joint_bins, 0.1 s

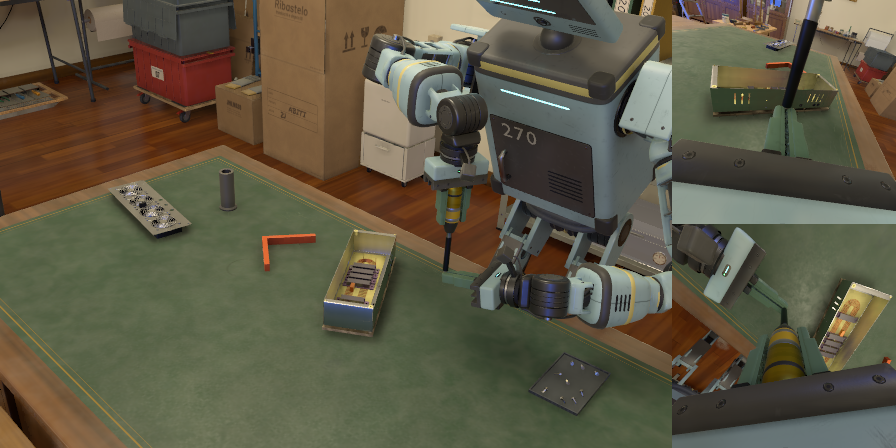R joints 128 2 -98 76 -74 86 10, 501 53 253, -1 0 -100, 89 -46 -1, 33. L joints 50 35 -41 96 114 -46 106, 497 62 116, 17 -97 -18, -98 -18 0, 2. Torso joints 425. Base. Camera 1550 775 918, -62 -62 -48, -71 70 2

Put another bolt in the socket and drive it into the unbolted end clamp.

128 128 128 128 128 128 128 1 128 128 128 128 128 128 128 0 128 128 128 128
